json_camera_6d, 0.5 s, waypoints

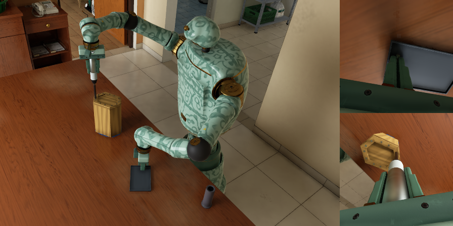R -358 -200 1428, -9 78 62, -96 9 -25, 31. L -129 259 1459, -9 78 62, 5 63 -78, 2. Base. Camera 1133, 9 -78 -62
{"right": {"position": [-0.358, -0.200, 1.428], "rotation": [0.255, 0.620, -0.742, -0.963, 0.093, -0.253], "gripper": 0.031}, "left": {"position": [-0.129, 0.259, 1.459], "rotation": [0.995, 0.035, 0.099, 0.055, 0.627, -0.777], "gripper": 0.002}, "base": [0.000, 0.000, 0.000]}

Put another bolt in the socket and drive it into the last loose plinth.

{"right": {"position": [-0.357, -0.198, 1.427], "rotation": [0.256, 0.620, -0.742, -0.963, 0.092, -0.255], "gripper": 0.000}, "left": {"position": [-0.129, 0.260, 1.459], "rotation": [0.995, 0.034, 0.097, 0.055, 0.626, -0.778], "gripper": 0.005}, "base": [0.000, 0.000, 0.000]}
